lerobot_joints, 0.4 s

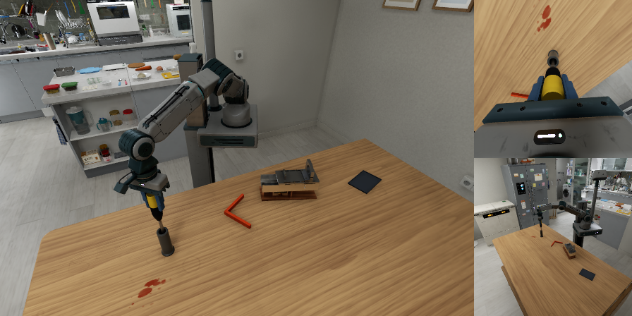R joints 94 58 -34 59 31 71 -18, -162 -630 239, 1 -1 -100, -96 28 -1, 34. Torso joints 580. Base. Camera 133 -1153 811, -5 81 -59, 100 5 -2
{"j1.pos": 93.8, "j2.pos": 57.8, "j3.pos": -34.3, "j4.pos": 59.4, "j5.pos": 30.7, "j6.pos": 70.6, "j7.pos": -18.4, "grip.pos": 31, "t1.pos": 580.4, "forward.pos": 0.0, "left.pos": 0.0, "turn_left.pos": 0.0}

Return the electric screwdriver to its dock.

{"j1.pos": 93.3, "j2.pos": 60.7, "j3.pos": -34.9, "j4.pos": 61.0, "j5.pos": 33.2, "j6.pos": 66.9, "j7.pos": -19.9, "grip.pos": 22, "t1.pos": 580.0, "forward.pos": 0.0, "left.pos": 0.0, "turn_left.pos": 0.0}
